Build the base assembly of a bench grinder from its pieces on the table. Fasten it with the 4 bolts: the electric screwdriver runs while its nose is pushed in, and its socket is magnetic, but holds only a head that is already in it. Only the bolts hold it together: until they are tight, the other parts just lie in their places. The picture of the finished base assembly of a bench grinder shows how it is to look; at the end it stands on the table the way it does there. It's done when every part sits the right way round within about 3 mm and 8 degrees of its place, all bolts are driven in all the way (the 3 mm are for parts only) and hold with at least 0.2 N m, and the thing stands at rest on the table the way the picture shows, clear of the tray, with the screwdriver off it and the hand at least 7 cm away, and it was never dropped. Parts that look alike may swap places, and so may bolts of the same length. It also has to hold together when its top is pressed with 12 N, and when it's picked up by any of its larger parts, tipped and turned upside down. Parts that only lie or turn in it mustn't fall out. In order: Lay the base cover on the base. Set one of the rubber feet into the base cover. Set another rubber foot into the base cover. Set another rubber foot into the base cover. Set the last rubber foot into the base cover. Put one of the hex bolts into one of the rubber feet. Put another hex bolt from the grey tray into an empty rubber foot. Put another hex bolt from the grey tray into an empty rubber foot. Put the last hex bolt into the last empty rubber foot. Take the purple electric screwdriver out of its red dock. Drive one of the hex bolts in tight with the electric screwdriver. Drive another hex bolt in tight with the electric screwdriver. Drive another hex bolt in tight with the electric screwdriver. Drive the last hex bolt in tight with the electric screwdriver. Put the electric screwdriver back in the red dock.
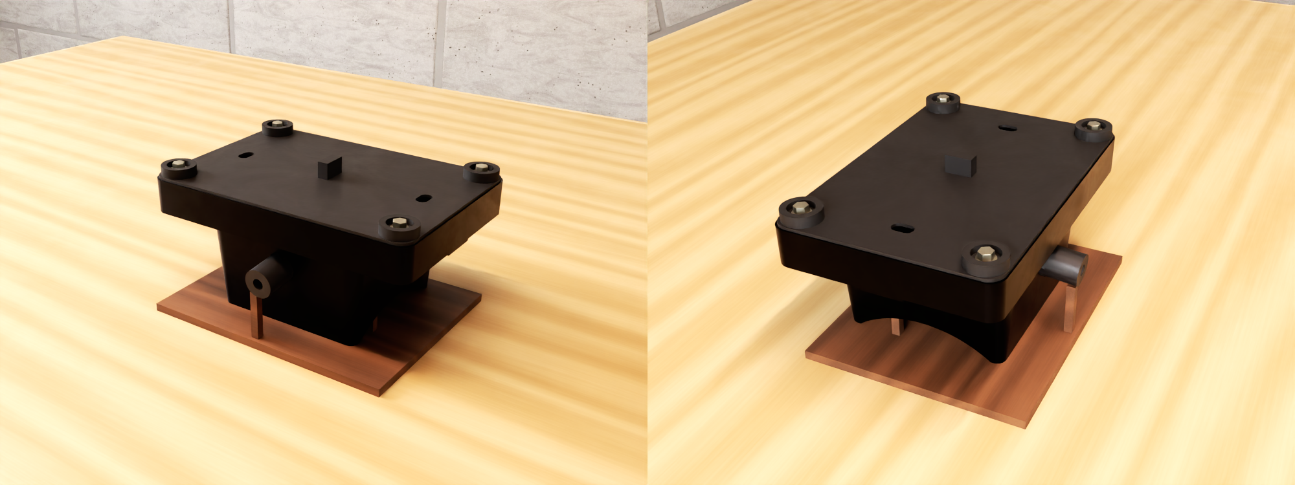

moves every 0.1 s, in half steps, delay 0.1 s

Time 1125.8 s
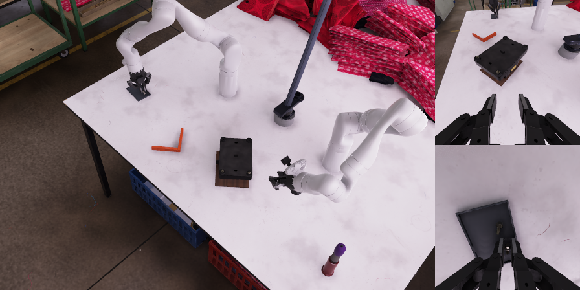C552 R416888650513599506589486544011e454751621 L569844489457567560581500559037e654740475

R504458491501492503500
R514456485499484506500
R526464479499476511500
R531474473498470513500
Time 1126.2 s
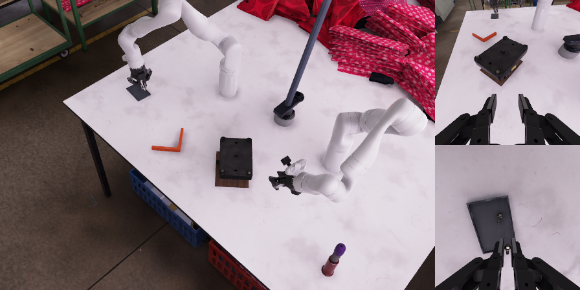C552 R418879647509599506586489551011e461746620 L569844489457567560581500559037e654740475

R537482469497464512500
R539484470496464513500
R540484468493464514500
R540484468493464514500
